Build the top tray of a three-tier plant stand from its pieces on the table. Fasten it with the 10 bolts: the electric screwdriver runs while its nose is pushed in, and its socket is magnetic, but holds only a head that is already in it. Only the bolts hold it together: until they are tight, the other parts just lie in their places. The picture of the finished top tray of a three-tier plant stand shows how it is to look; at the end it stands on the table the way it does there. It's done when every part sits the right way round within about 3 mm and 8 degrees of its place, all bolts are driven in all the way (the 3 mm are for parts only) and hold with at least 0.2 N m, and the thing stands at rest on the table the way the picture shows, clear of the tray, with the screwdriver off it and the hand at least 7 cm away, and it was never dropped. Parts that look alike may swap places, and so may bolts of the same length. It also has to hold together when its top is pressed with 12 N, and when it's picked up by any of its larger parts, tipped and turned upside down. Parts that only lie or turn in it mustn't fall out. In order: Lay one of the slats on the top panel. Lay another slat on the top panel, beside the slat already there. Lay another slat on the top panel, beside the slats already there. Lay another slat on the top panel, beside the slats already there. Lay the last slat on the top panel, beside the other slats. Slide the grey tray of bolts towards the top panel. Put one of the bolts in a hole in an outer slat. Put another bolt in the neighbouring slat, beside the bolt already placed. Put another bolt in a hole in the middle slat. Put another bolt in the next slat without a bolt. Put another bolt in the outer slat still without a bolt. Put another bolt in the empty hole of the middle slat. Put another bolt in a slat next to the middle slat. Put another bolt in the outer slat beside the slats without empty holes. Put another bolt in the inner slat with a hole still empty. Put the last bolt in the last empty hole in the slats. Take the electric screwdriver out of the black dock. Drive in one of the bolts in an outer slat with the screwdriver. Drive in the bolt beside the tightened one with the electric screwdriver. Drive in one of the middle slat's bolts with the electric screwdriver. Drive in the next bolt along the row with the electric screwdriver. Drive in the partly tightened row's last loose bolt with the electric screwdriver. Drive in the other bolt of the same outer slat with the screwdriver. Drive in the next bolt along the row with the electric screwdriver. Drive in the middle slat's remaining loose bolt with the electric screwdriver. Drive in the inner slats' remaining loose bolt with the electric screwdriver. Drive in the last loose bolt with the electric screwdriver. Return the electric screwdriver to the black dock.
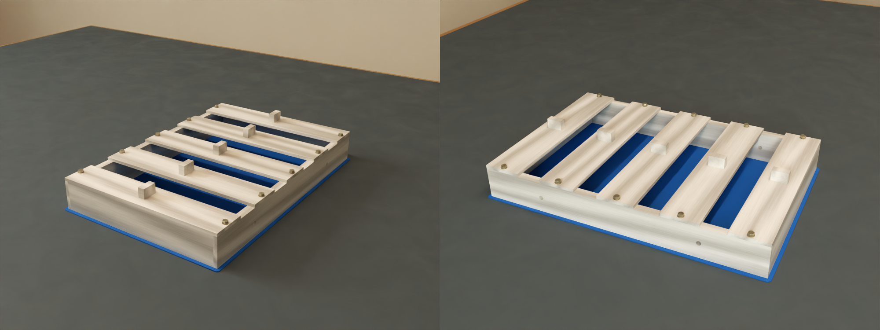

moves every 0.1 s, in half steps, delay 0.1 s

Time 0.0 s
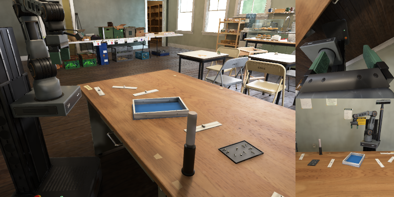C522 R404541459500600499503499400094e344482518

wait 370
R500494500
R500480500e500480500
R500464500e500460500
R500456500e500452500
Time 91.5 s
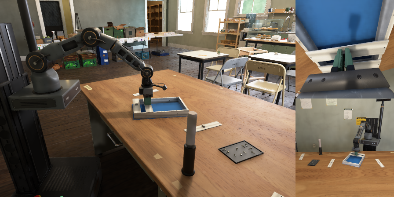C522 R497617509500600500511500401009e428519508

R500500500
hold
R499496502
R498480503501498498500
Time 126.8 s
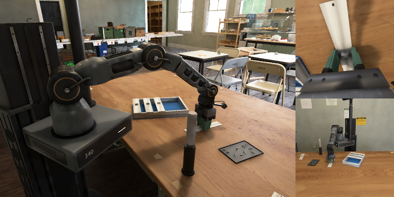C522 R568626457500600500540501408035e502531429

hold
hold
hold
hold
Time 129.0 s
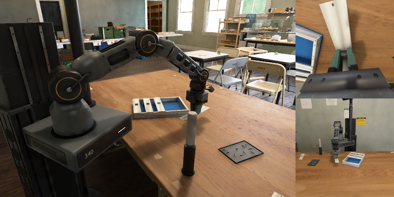C522 R558611472500600500570500429017e495520435

R447482578500448500500
R446488580500450500500
R446490580500450500500
R446494580502448501500
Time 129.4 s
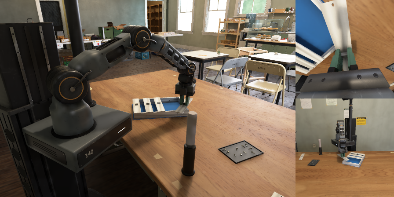C522 R545607491501600500594499466017e487516445

R446502580501450503500
R449508582499452502500
R457516572500458500500
R464524555503468499500
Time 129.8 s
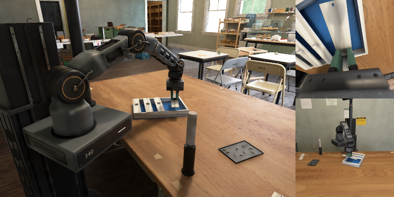C522 R534608508500600499600500501017e482521453

R479530534502480501500
R491528516500490500500
R497522505
R500514500
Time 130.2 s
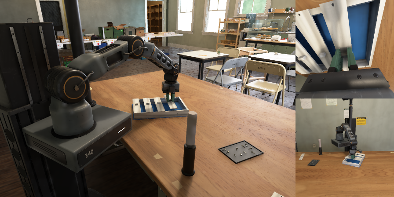C522 R531614513500600500599500511017e481526456

R500508500
hold
hold
hold
hold
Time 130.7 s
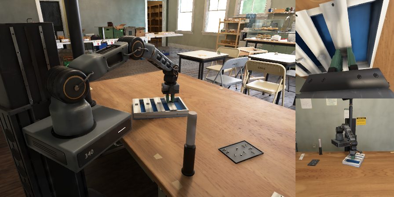C522 R531615513500600500599500511017e481527457

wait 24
R499502497
hold
R499504497
R500504500
hold
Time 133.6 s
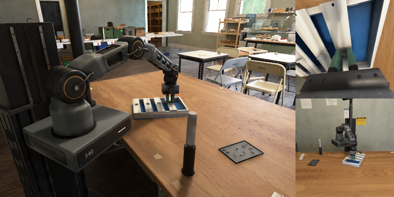C522 R531616513500600500599500511017e481527457

R500502500
hold
hold
R500500500
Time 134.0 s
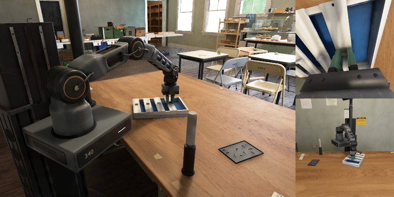C522 R531617513500600500599500511017e481528457

R500502500
hold
R500504500
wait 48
R500504500500500500519
hold
hold
hold
hold
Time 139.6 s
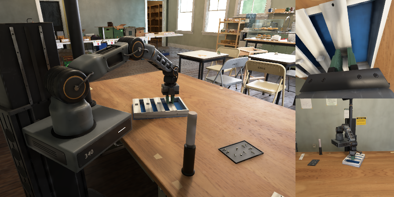C522 R531617513500600500599500511022e481528457

hold
hold
hold
R499488497
R500468496500498500500
